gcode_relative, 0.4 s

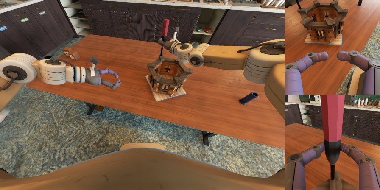R 739 -137 305, 95 27 -17, 27 -96 -3, 23, tips 0 -20 146, 0 20 146. L 422 113 268, 36 -79 -50, -91 -41 0, 15, tips 0 16 130, 0 -15 130. Base. Head 0 55. Camera 93 1 605, 57 0 -82, 0 -100 0

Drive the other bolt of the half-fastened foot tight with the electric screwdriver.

T1 G91 G1 X0.2 Y0.8 Z-1.2 A0.0 B0.0 C0.0 S8.0
